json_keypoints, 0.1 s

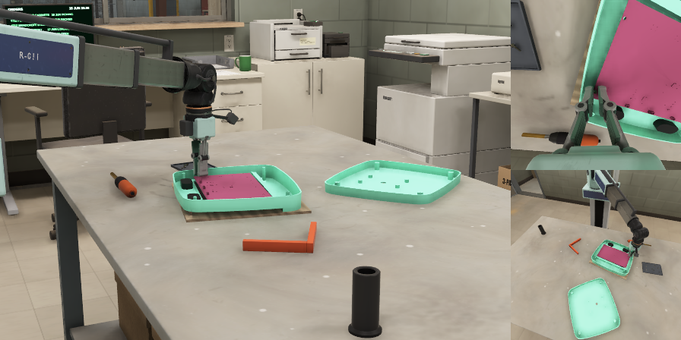R 661 453 47, 0 0 -100, 17 -99 0, 8. Base. Camera 56 -1239 473, 40 89 -23, 91 -41 -1
{"arm": {"points": [661.1, 452.7, 166.5, 658.5, 466.9, 46.6, 663.2, 439.2, 46.5]}, "base": [0.0, 0.0, 0.000]}

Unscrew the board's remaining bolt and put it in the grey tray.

{"arm": {"points": [661.0, 452.9, 167.6, 660.7, 467.7, 47.6, 661.0, 438.7, 47.5]}}
